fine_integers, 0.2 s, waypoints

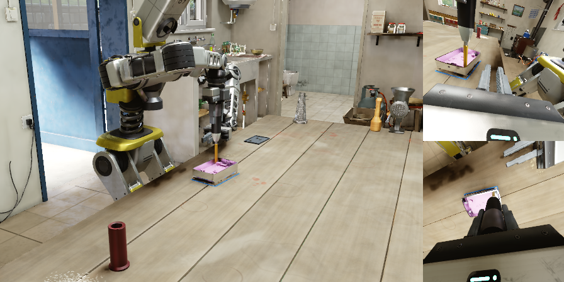R 312 13 197, 0 0 -100, 15 99 0, 36. L 232 91 86, 0 -100 -6, -100 0 -1, 14. Base. Camera 967 -1302 553, -44 85 -29, 89 46 1
31244,1343,19704,2349,31294,21,3647,23183,9090,8618,12490,-12605,11858,1438,0,0,0

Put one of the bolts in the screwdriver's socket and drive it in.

31249,1334,19105,2353,31341,133,2647,23179,9092,8585,12477,-12595,11860,1438,4,2,0
